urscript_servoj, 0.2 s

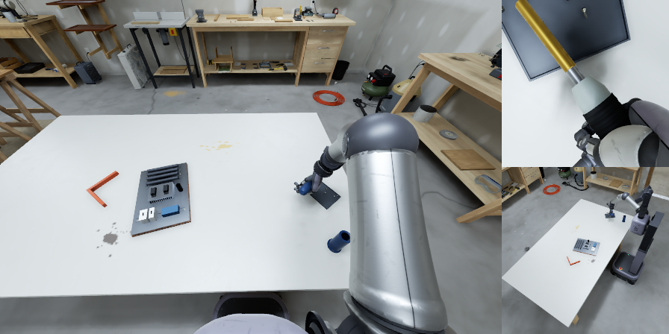R joints 122 4 -16 85 -141 56 -92, 520 -186 849, 31 74 -60, -56 -36 -74, 0, tips 14 54 98, 17 61 105, 4 33 101, -11 49 102. Torso joints 744. Base. Head 0 50. Camera 129 -1 1413, 65 0 -76, 0 -100 0
servoj([2.1255, 0.0754, -0.2855, 1.4753, -2.4531, 0.9767, -1.6079])
rq_move(255)
set_thumb([0.014, 0.054, 0.098])
set_index([0.017, 0.061, 0.105])
set_middle([0.004, 0.033, 0.101])
set_ring([-0.011, 0.049, 0.102])
set_torso([0.744])
set_base([0.000, 0.000, 0.0000])
set_head([-0.0011, 0.8655])

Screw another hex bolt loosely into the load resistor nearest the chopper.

servoj([2.0787, 0.0673, -0.2665, 1.4847, -2.4622, 0.8811, -1.6985])
set_thumb([0.016, 0.070, 0.088])
set_index([0.017, 0.056, 0.104])
set_middle([0.005, 0.027, 0.097])
set_base([0.000, 0.000, -0.0001])
